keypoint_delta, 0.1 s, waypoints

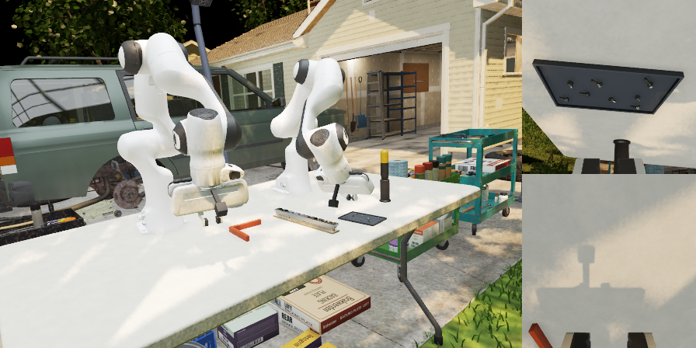R -151 287 922, -5 99 13, -92 1 -39, 24. L 297 349 1271, 42 83 36, -72 6 69, 12. Camera 447, -1 19 98, 100 8 0

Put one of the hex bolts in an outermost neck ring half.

R500500500 L557485540446529457442532466
